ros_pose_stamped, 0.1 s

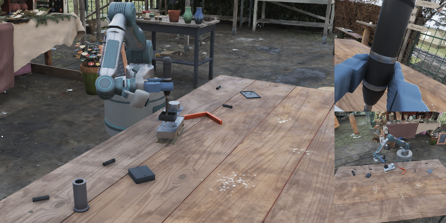R 460 -448 240, 82 57 0, 57 -82 -1, 30. Base. Camera 1203 -1803 703, -46 82 -34, 87 49 1
pose: {position: {x: 0.4605, y: -0.4482, z: 0.2403}, orientation: {x: -0.675, y: -0.208, z: -0.675, w: 0.214}}
gripper: {position: 0.0303}
base: {forward: 0.0000, left: 0.0000, turn_left: 0.000}

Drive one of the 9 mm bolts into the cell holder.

pose: {position: {x: 0.4608, y: -0.4482, z: 0.2378}, orientation: {x: -0.675, y: -0.207, z: -0.675, w: 0.215}}
gripper: {position: 0.0000}
